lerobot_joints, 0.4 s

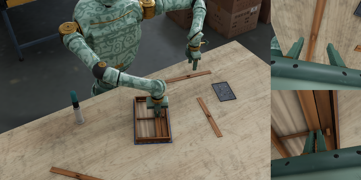R joints 90 -3 -98 49 -121 93 -127, 582 13 38, -2 1 -100, 46 89 0, 7. L joints 95 81 -97 123 110 -95 -32, 396 371 97, 0 -1 -100, 97 -24 0, 60. Torso joints 255. Base. Camera 1602 -598 1374, -65 31 -69, 48 88 -5
{"right_j1.pos": 90.3, "right_j2.pos": -3.1, "right_j3.pos": -97.6, "right_j4.pos": 49.0, "right_j5.pos": -120.5, "right_j6.pos": 93.0, "right_j7.pos": -127.3, "right_grip.pos": 6, "left_j1.pos": 95.0, "left_j2.pos": 80.7, "left_j3.pos": -96.8, "left_j4.pos": 123.5, "left_j5.pos": 110.4, "left_j6.pos": -95.5, "left_j7.pos": -31.7, "left_grip.pos": 55, "t1.pos": 255.1, "forward.pos": 0.0, "left.pos": 0.0, "turn_left.pos": 0.0}

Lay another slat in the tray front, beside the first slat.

{"right_j1.pos": 89.8, "right_j2.pos": -3.0, "right_j3.pos": -98.0, "right_j4.pos": 49.6, "right_j5.pos": -121.2, "right_j6.pos": 92.1, "right_j7.pos": -126.2, "right_grip.pos": 0, "left_j1.pos": 95.0, "left_j2.pos": 80.7, "left_j3.pos": -96.8, "left_j4.pos": 123.5, "left_j5.pos": 110.4, "left_j6.pos": -95.5, "left_j7.pos": -31.7, "left_grip.pos": 55, "t1.pos": 255.0, "forward.pos": -0.1, "left.pos": -0.2, "turn_left.pos": 0.0}
